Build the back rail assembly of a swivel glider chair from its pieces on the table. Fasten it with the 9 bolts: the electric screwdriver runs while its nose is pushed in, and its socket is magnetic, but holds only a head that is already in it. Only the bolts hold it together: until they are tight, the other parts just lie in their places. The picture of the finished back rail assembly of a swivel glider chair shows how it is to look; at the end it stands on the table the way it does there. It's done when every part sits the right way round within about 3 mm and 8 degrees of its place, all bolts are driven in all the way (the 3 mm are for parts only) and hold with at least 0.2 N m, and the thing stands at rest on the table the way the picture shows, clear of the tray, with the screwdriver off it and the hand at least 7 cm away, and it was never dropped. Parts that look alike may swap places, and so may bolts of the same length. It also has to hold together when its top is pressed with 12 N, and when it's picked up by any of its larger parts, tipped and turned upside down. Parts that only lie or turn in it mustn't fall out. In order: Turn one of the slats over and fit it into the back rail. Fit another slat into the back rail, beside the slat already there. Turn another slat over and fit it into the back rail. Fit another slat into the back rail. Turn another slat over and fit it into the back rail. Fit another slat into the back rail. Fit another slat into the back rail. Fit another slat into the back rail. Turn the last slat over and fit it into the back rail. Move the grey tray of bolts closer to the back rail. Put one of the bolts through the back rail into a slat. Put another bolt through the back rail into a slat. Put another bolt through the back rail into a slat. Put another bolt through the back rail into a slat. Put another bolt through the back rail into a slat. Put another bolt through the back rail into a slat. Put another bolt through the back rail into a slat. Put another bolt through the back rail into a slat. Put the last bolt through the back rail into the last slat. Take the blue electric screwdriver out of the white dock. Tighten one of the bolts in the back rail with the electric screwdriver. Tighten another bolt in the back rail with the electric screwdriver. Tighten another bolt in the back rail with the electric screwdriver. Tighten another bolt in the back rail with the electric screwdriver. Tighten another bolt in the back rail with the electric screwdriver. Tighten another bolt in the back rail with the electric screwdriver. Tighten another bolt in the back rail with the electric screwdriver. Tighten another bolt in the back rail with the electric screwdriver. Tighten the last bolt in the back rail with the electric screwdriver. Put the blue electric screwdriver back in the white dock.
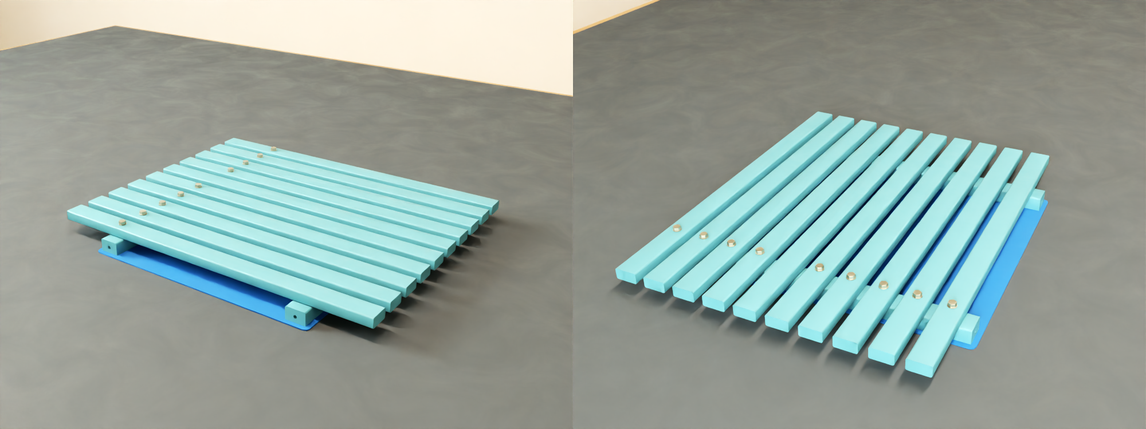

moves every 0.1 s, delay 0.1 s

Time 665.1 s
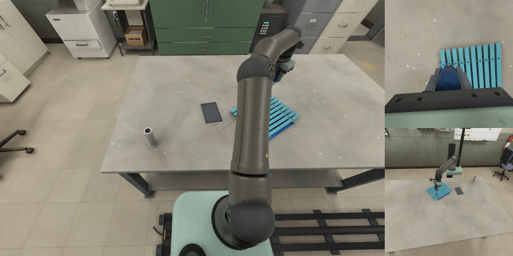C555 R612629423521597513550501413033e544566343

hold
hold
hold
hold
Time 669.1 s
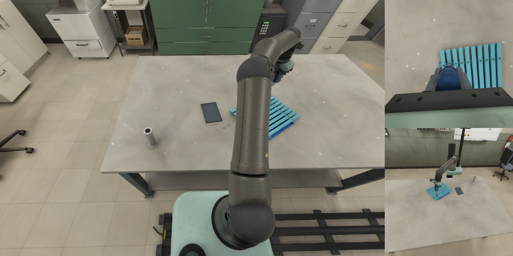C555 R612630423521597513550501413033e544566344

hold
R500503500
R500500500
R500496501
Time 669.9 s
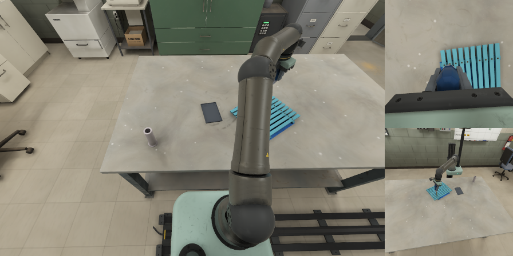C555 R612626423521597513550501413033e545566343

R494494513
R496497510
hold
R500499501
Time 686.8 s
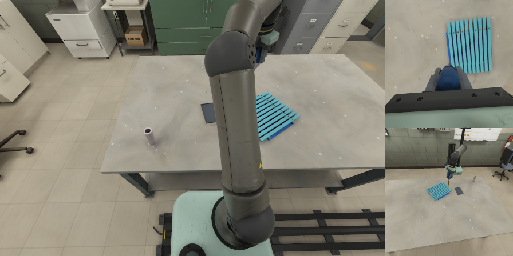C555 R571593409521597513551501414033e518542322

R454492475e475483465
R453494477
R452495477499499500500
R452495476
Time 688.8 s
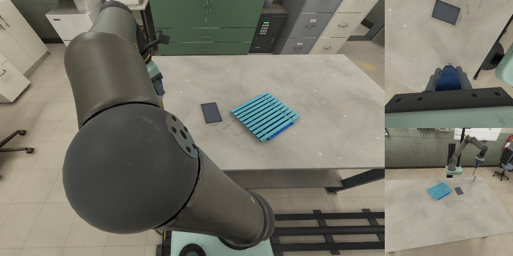C555 R467593357520597514556501417033e487531264

R459510479500499500500
R467511482
R481510489
R491507495
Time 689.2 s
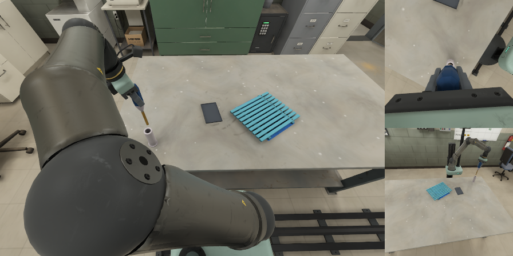C555 R450598349520597515557501418033e480535259

R497503498
hold
hold
hold
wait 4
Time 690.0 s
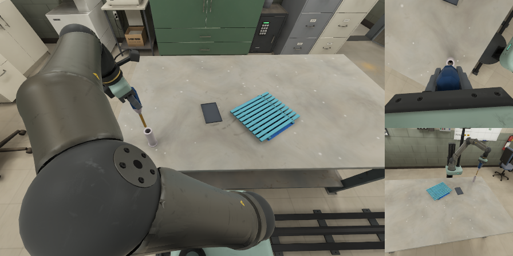C555 R449599348519597515557501418033e479536259

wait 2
R500500500
R501504499
R501509499
R500514499
R500519500
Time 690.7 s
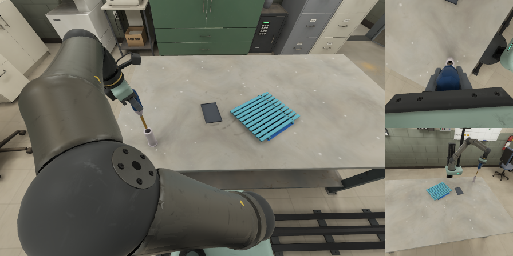C555 R449602348519597515557501418033e479536258

R501523500
R500525500
R500529499
R500532498
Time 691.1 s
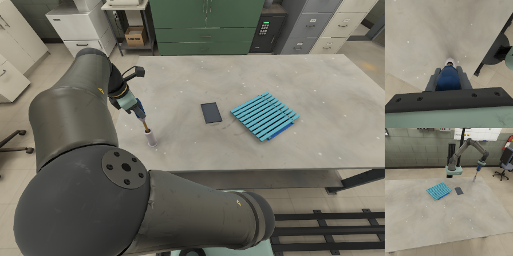C555 R449613348519597515557501418033e476538258

R500532499e488511500
R500529500
R500522500
R500514500
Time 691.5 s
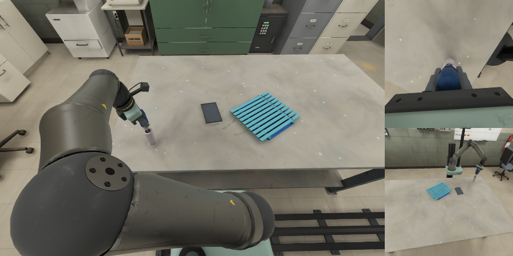C555 R450627347520597515557501418033e471542258

R499509500
R499506500
R500505500
R501505500
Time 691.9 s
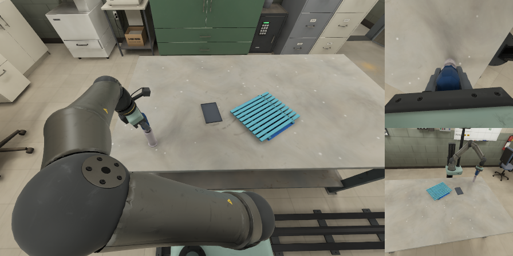C555 R449631348519597515557501418033e470544259

R501505500
R500504500
R500503500
R500501499
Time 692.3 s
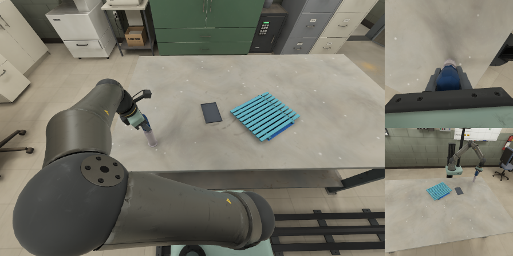C555 R449634348519597515557501418033e469545259

R500501499
hold
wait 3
R500502499499500500533
hold
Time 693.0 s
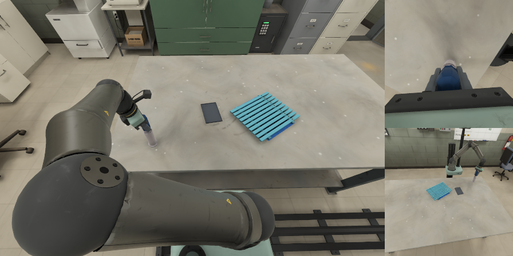C555 R449634348519597515557501418033e469545259

R500501500
hold
R499496500
R498489498
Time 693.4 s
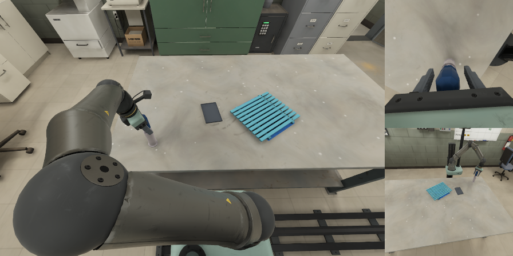C555 R449634347519597514557501418066e469545260

R496479496
R492467495
R490459494
R491456494e509492493
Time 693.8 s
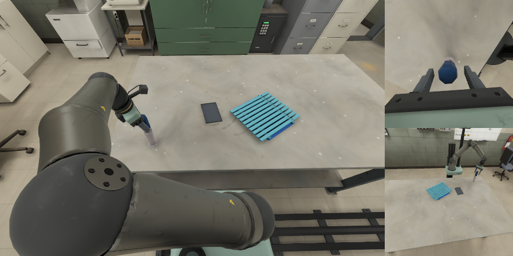C555 R447625346519597514557501418066e472542258

R492461494
R494472496
R497483498
R499493499
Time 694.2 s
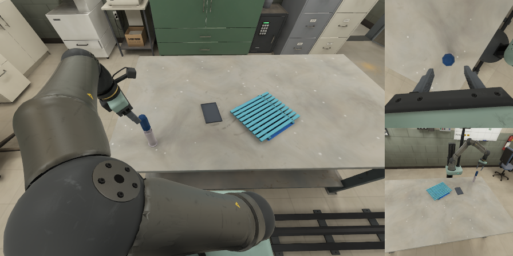C555 R444609344519597514557501418066e475539256

hold
hold
hold
hold
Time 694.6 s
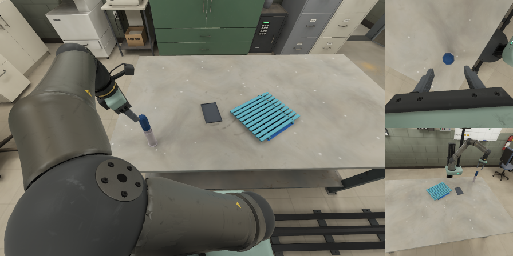C555 R444607343519597514557501418066e476539256

hold
hold
hold
hold
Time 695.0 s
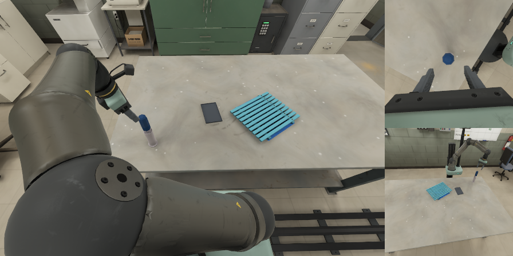C555 R444607343519597514557501418066e476539256

hold
hold
hold
hold
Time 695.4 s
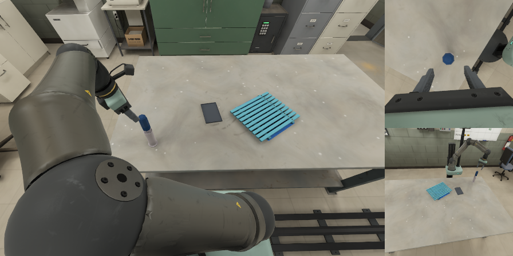C555 R444607343519597514557501418066e476539256

done
